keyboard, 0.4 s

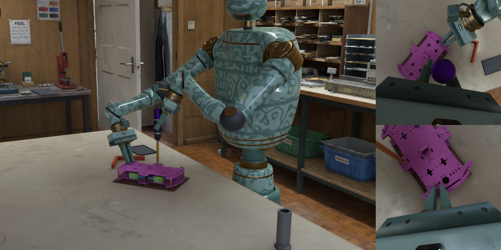R -235 562 1787, 33 88 -34, -72 0 -70, 10. L -119 415 1769, -48 87 -2, -7 -1 100, 31. Base. Camera 626, 0 23 97, 100 -1 0

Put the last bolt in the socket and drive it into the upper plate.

R> x1 L> f1 s1 x31
